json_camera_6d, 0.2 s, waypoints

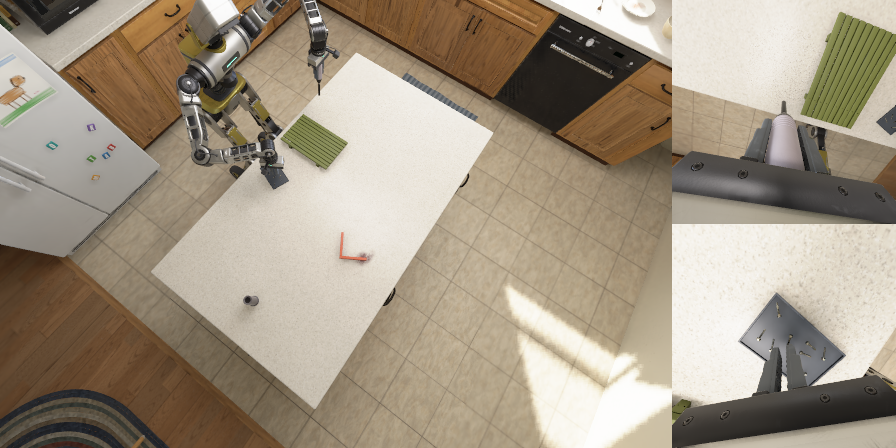R -316 -268 1454, -5 36 93, -100 -6 -3, 8. L -82 -727 1352, -4 30 95, -53 80 -27, 34. Base. Camera 1364, 4 -30 -95
{"right": {"position": [-0.316, -0.268, 1.454], "rotation": [-0.045, 0.932, -0.360, -0.998, -0.058, -0.027], "gripper": 0.008}, "left": {"position": [-0.082, -0.727, 1.352], "rotation": [0.848, 0.514, -0.126, -0.528, 0.805, -0.270], "gripper": 0.034}, "base": [0.000, 0.000, 0.000]}

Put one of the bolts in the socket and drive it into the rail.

{"right": {"position": [-0.308, -0.259, 1.463], "rotation": [-0.302, 0.898, -0.320, -0.952, -0.300, 0.056], "gripper": 0.009}, "left": {"position": [-0.082, -0.727, 1.351], "rotation": [0.847, 0.517, -0.127, -0.531, 0.803, -0.270], "gripper": 0.024}, "base": [0.000, 0.000, 0.001]}
